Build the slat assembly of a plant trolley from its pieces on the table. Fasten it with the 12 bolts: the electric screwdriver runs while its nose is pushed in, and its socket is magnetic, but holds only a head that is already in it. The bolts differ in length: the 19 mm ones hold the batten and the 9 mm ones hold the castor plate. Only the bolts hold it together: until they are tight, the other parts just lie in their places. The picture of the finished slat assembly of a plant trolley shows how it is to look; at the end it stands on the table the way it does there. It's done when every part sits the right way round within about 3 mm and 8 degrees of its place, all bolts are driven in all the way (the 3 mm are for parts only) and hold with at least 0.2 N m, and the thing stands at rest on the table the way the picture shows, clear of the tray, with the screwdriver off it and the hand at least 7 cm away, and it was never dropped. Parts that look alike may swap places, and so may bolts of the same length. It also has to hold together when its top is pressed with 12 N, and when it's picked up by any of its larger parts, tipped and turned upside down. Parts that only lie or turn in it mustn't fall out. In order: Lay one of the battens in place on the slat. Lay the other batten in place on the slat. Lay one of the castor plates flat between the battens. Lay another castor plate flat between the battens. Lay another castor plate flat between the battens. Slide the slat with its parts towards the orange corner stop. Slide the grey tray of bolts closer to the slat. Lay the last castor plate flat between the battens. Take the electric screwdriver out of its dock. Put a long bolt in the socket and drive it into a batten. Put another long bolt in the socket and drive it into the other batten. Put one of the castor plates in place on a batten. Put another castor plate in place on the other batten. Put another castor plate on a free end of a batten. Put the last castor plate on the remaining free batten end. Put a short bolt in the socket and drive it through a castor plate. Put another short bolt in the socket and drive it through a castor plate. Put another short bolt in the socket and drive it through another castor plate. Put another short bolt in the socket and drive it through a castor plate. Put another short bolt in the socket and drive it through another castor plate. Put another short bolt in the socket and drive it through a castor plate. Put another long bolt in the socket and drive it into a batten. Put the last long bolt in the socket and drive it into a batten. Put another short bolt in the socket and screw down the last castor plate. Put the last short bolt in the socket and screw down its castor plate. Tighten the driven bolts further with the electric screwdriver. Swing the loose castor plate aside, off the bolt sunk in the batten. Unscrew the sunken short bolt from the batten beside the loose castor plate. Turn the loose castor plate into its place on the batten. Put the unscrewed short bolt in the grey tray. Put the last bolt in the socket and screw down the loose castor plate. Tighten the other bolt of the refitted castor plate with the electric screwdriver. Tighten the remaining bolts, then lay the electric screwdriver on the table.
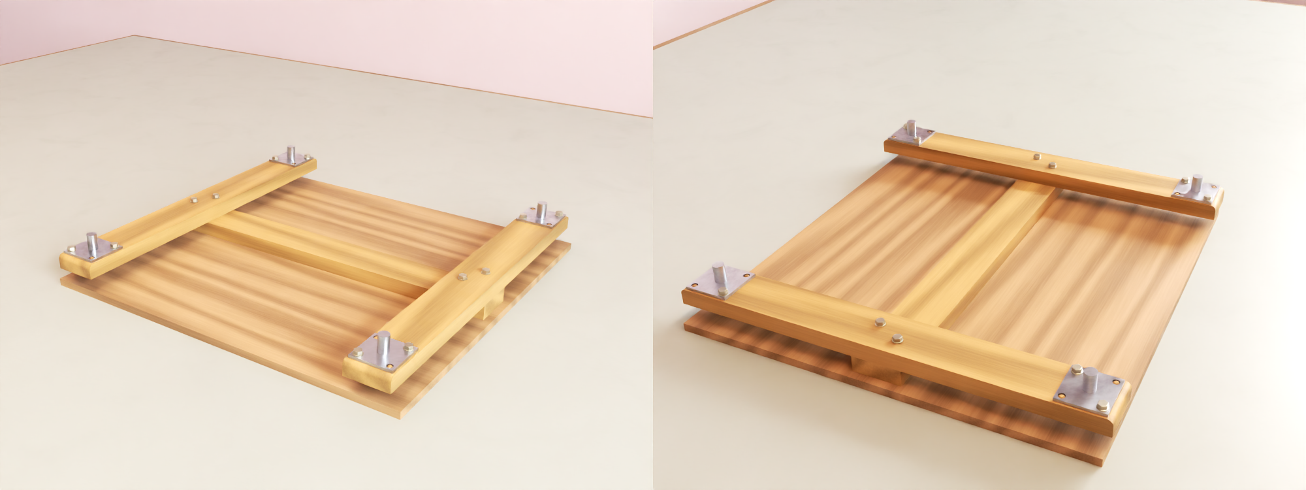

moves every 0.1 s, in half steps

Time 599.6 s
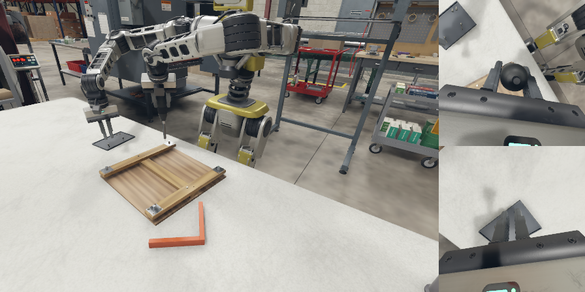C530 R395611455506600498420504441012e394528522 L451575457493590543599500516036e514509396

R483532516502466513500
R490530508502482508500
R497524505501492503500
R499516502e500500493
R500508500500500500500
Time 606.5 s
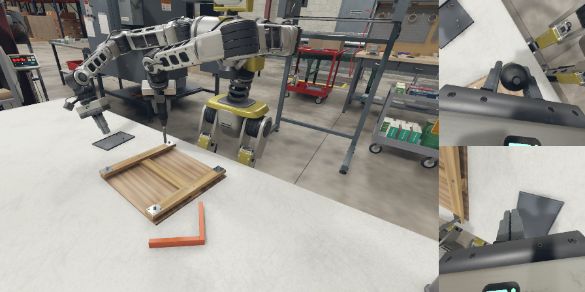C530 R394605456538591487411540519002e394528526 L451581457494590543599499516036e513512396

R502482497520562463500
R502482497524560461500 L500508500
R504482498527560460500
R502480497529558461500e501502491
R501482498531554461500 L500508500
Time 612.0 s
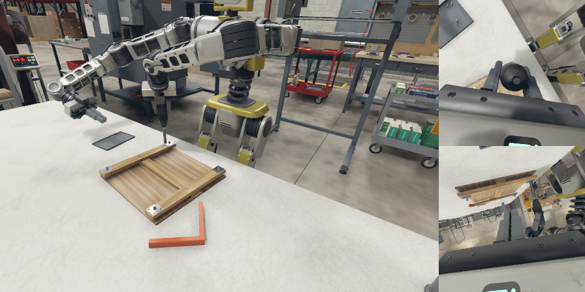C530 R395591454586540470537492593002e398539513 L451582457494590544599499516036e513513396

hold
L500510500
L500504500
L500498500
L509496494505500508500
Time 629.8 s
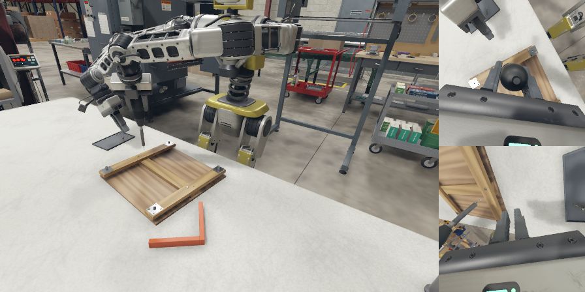C530 R415601452545588485429546553011e395531529 L436572434493590543599500515036e510513398

R466524552484434542500e501486529 L497518501
R467526553486432541500 L500514500e497504501
R467526553490430539500 L500506500
R469532554497430536500 L503506499498500499500
R468528548501434533500
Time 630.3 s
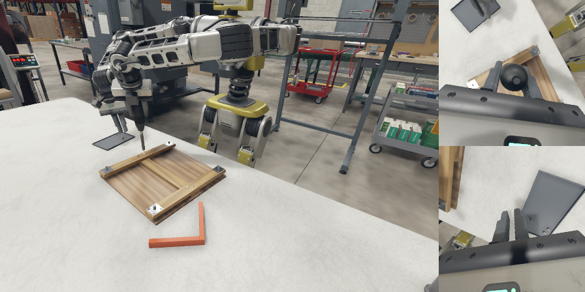C530 R407608464520598494402520499011e396529536 L436576434493590543599500515036e510514399

R472530541503442530500
R477532530502454523500e501496506
R486534519503470514500
R492530509502486508500
R498524503501496503500
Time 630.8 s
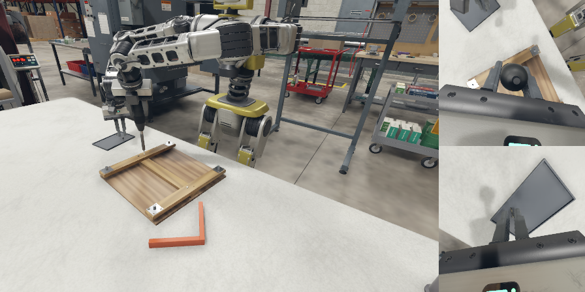C530 R401617473500600500409500458011e396529537 L436576434493590543599500515036e510513399

R498512499
R500506500
R500502500500500500500
hold
hold
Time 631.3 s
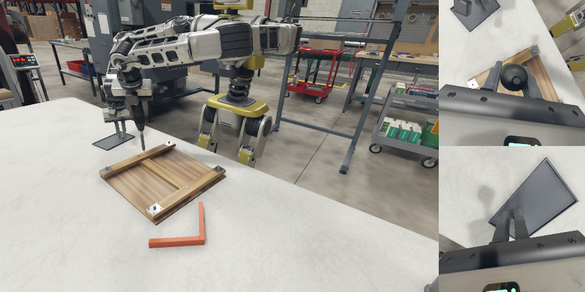C530 R401619473500600500409500458011e396530537 L436576434493590543599500515036e510513399

hold
hold
hold
hold
hold
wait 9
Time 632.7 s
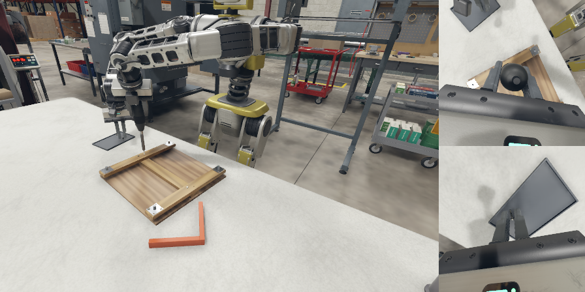C530 R401619473500600500409500458011e396530537 L436576434493590543599500515036e510513399

hold
hold
hold
hold
hold
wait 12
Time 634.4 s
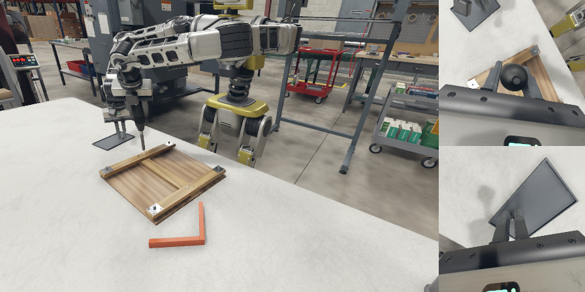C530 R401619473500600500409500458011e396530537 L436576434493590543599500515036e510513399

hold
hold
hold
hold
hold
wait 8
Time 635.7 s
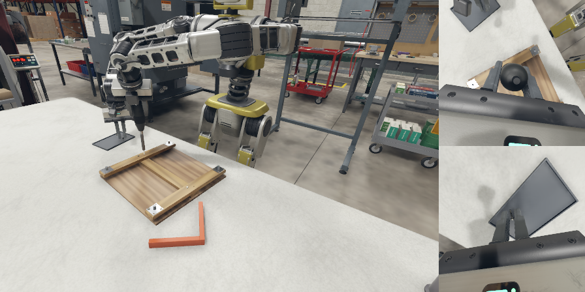C530 R401619473500600500409500458011e396530537 L436576434493590543599500515035e510513399

hold
hold
hold
hold
hold
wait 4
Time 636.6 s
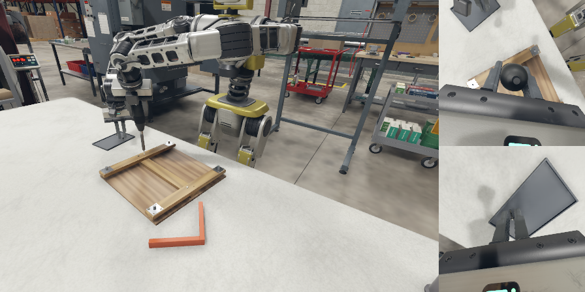C530 R401619473500600500409500458011e396530537 L436576434493590543599500515035e510513399

hold
hold
hold
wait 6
L499502502
L499506502
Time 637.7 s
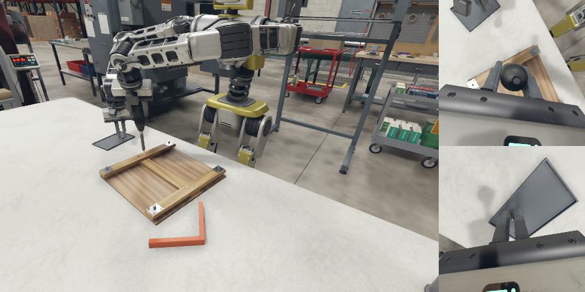C530 R401619473500600500409500458011e396530537 L436576434493590543599500515035e510514399

R500498500 L497506501
L497504501
L499500502
hold
L498498499
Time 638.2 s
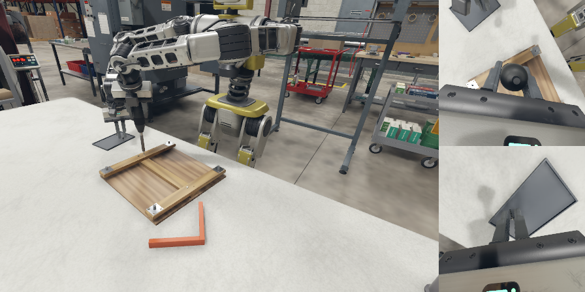C530 R401618473500600500409500458011e396530537 L435577434493590543599500515035e509514399

L498498496
L503498499
L503498502
L497498501
L494498499
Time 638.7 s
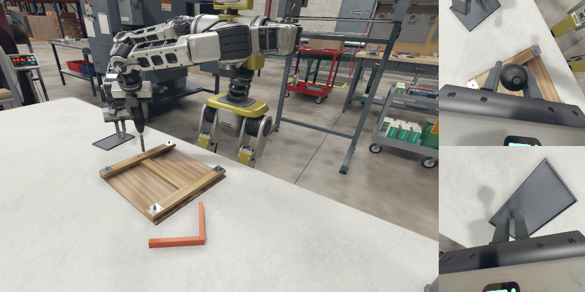C530 R401618473500600500409500458011e396530537 L435577434493590543599500515035e509515399

L499496497
L505496496
L504498498
L499500502
hold
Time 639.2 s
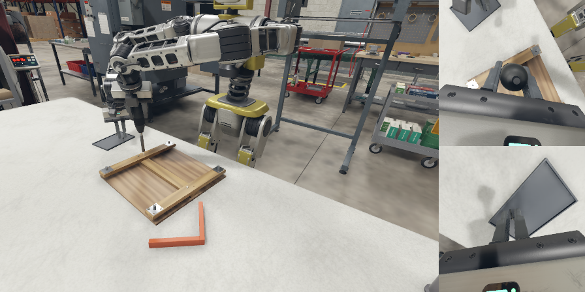C530 R401618473500600500409500458011e396530537 L435577434493590543599500515035e509515399

hold
L500498500
hold
hold
hold
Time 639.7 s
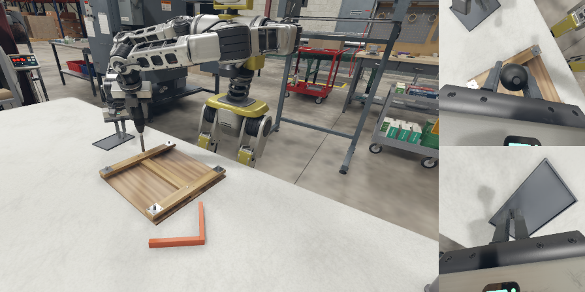C530 R401618473500600500409500458011e396530537 L435577434493590543599500515035e509515399

hold
hold
hold
hold
hold
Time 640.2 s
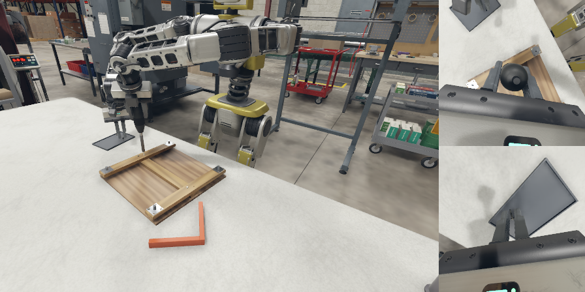C530 R401618473500600500409500458011e396530537 L435577434493590543599500515035e509515399

hold
hold
hold
hold
R500502500
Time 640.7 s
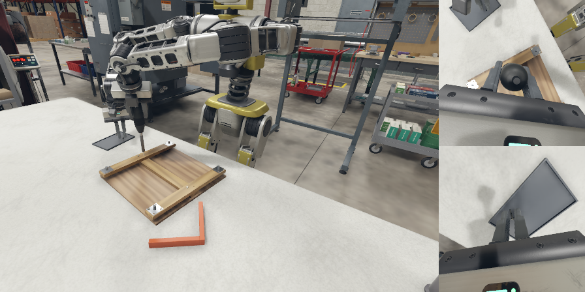C530 R401618473500600500409500458011e396530537 L435577434493590543599500515035e509515399

R500508500 L500500500
R500514500 L501504498
R500514500 L501506498
R501510498 L500508500
R500506500 L500506500
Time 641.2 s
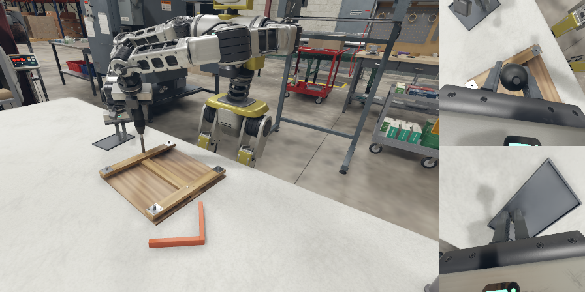C530 R401621473500600500409500458011e397531536 L436579434493590543599500515035e509516399

R500506500 L500506500
L500506500
L500506500
L500508500
L500510500
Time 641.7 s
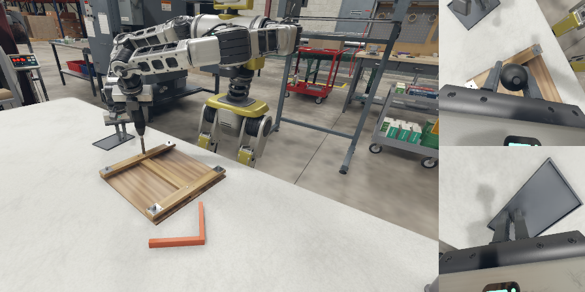C530 R401622473500600500409500458011e397532535 L436580434493590543599500515035e509516399

L500512500
L500514500
L499514502
hold
hold
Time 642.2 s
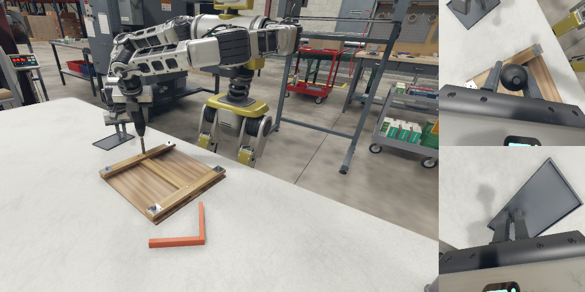C530 R401622473500600500409500458011e397532535 L435581434494590543599500515035e509517400

L500512500
hold
L500512500
hold
L500514500
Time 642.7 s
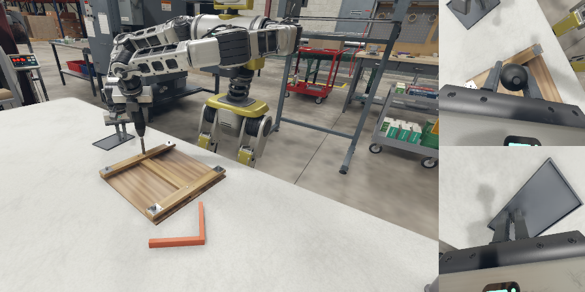C530 R401622473500600500409500458011e397532535 L435581434494590543599500515035e509517400

hold
hold
hold
hold
hold
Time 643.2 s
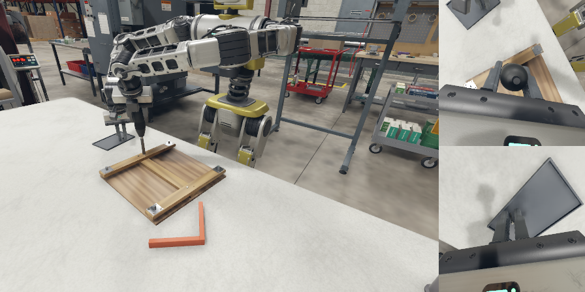C530 R401622473500600500409500458011e397532535 L435581434494590543599500515035e509517400

hold
hold
hold
L500514500
hold
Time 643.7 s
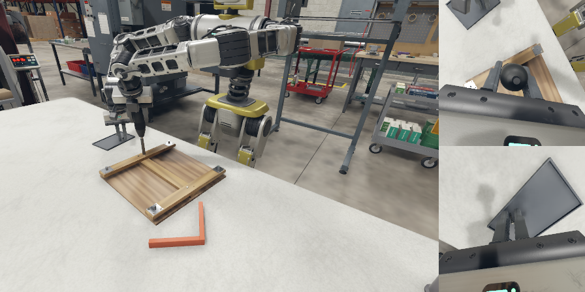C530 R401622473500600500409500458011e397532535 L436581434494590543599500515035e509517400

hold
hold
hold
hold
hold
